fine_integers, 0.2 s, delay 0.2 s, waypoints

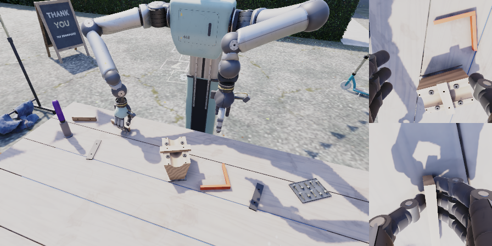R 413 -314 26, 0 0 -100, 97 -24 0, 6, tips 0 -12 144, 23 11 146, 0 11 146, -23 12 146. L 486 217 266, 0 0 -100, 100 8 0, 100, tips 0 59 145, 23 -58 147, 0 -58 147, -23 -58 147. Base. Camera 1225 291 807, -75 -24 -61, -32 95 3
41308,-31409,2614,-24776,-19309,12,551,0,-1194,14381,2303,1115,14592,0,1127,14603,-2303,1173,14621,48578,21705,26555,21326,23026,18,9979,0,5934,14523,2303,-5815,14676,0,-5816,14676,-2303,-5818,14676,0,0,0

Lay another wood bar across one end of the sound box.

41269,-31381,2728,-24777,-19303,10,0,0,1616,12774,2303,-383,13903,0,-662,13805,-2303,-614,13825,48621,21308,26684,21579,22695,-49,9466,0,5434,14523,2303,-5515,14677,0,-5516,14676,-2303,-5518,14676,22,24,3
